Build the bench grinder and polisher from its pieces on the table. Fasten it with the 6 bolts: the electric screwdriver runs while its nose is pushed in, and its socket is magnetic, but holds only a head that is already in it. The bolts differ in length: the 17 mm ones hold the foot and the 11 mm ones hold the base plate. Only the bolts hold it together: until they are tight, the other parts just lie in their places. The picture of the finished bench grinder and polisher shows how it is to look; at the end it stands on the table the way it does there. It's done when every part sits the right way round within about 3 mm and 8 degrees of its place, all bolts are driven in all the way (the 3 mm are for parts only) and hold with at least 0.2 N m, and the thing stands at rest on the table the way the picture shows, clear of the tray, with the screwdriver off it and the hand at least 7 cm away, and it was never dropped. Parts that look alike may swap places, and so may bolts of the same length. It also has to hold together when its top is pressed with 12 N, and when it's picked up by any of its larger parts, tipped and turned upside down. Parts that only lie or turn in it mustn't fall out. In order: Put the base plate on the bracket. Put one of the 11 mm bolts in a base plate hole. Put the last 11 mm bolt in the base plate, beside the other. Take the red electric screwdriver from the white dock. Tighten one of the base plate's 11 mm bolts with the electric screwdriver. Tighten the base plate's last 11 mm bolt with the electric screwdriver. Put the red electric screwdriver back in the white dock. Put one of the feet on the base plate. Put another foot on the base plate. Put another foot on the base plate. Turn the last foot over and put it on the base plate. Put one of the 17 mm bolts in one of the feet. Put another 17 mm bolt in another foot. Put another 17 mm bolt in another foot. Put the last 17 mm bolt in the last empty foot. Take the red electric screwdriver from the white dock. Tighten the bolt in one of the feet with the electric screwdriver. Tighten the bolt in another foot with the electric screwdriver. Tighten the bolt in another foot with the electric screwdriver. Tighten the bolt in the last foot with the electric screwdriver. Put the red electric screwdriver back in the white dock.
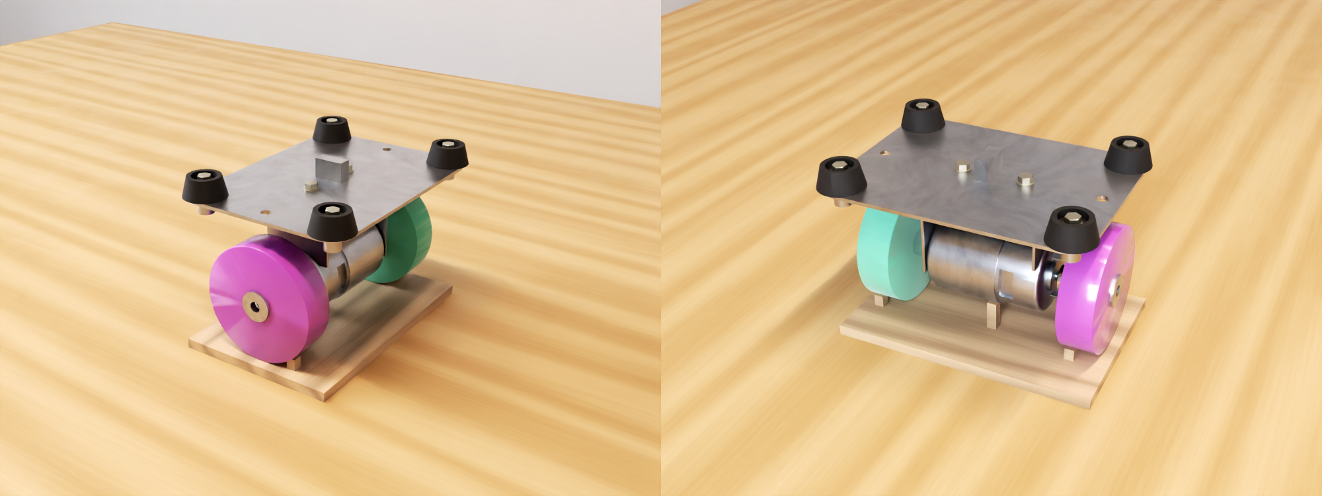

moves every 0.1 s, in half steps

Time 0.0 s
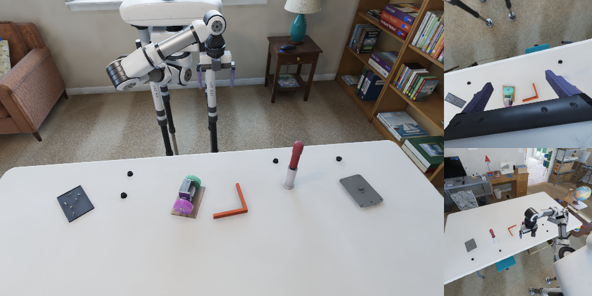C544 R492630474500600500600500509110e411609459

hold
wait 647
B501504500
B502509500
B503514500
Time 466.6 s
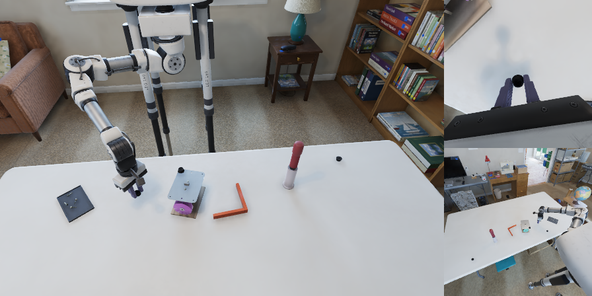C544 R419700399500600500447500415024e368610469

R586460472500490500500
R586462470500490498500
R584464470500490498500
R582464472500490500500
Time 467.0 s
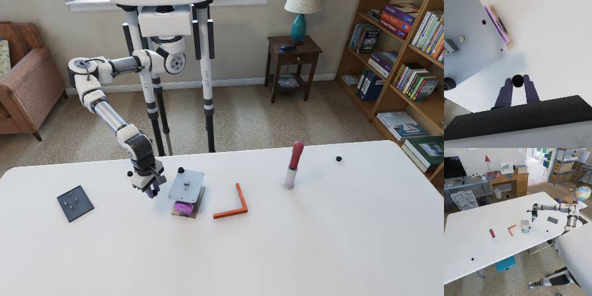C544 R435693393501600500452501412024e377607457

R574470475500490500500
R564476478500492500500
R545486485500494500500
R529496490
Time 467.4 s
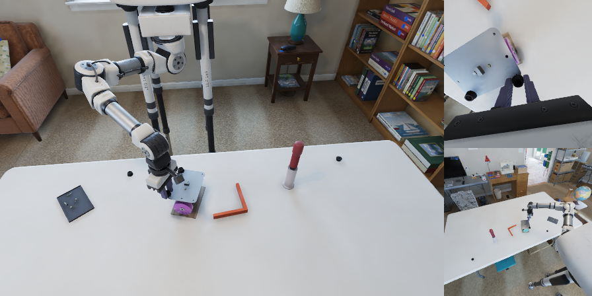C544 R449688389500600501458501409024e386606449

R514502495
R506504498
hold
R500502500
R500502500
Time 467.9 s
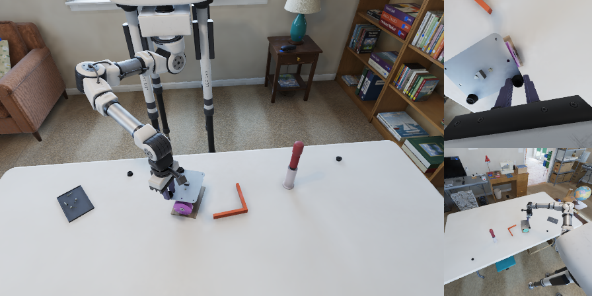C544 R451688388501600501458501409024e388607448

hold
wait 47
R500502500
R500504500498500502500
R500504500
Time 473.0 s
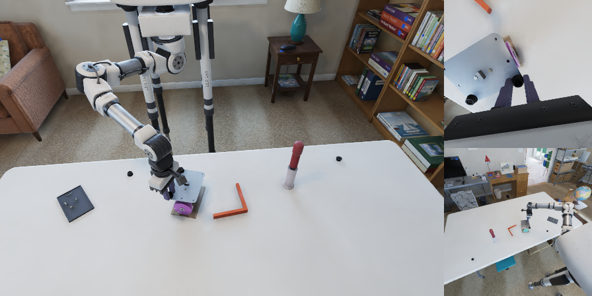C544 R451689388500600500458500409024e388607448

R500504500498500500500
R500504500
R500504500
hold
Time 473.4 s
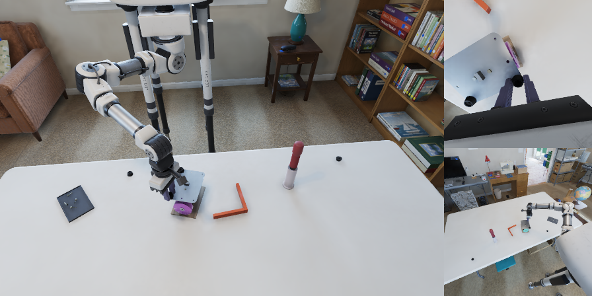C544 R451690388500600499458499409024e388607448

R500502500
hold
R500502500
hold
R500500500500500500515
R500500500500500500509
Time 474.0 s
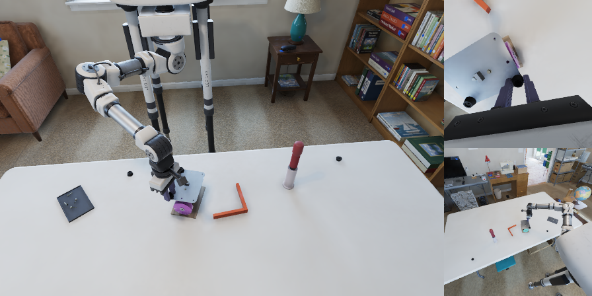C544 R451690388500600499458499409024e388607448

hold
hold
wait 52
R500498500
hold
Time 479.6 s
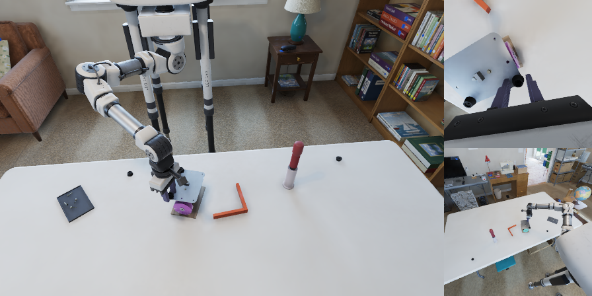C544 R451690388500600499458499409033e388607448

R496492502
R494486506
R485480515500502500500
R472476524500506500500
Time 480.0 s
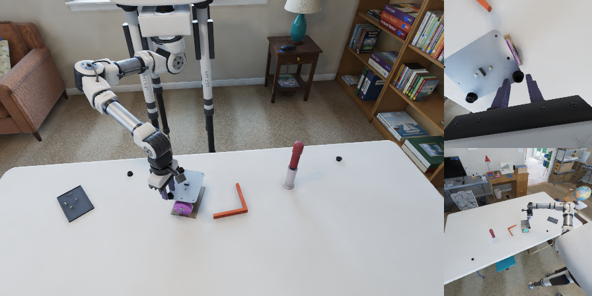C544 R449688389500600499458499409033e386605450

R455478535500508500500
R445482546502510500515
R436488556502512500500
R432496559500512500500e443490568
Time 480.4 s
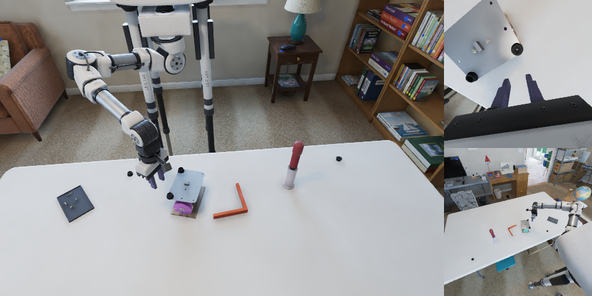C544 R438683399500600499451500413037e376600461

R428506561500512500500
R426514561502512500500
R428522561502512500500
R428528561502512500500
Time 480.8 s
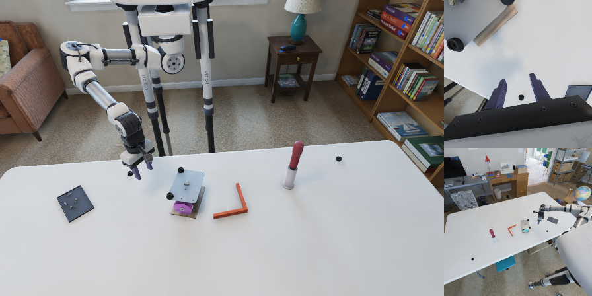C544 R424685411500600499444500417048e365600477

R430532559502512500500
R434538558500512500500
R436546556500512500500
R440550552502512500500
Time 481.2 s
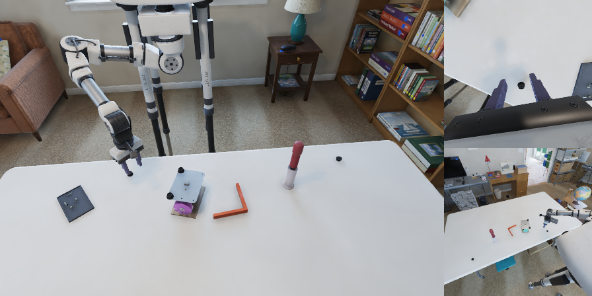C544 R409693424500600499437500422048e358601493

R449548545502510500500
R455546537500508500500
R468540526
R481530517500502500500
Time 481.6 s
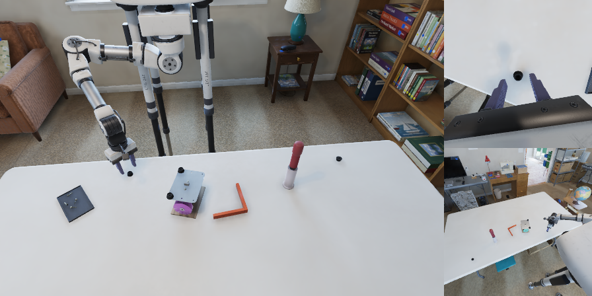C544 R398704433501600500432500427048e355605502

R489518509500502500500
R496508504
R498504500
R500502500
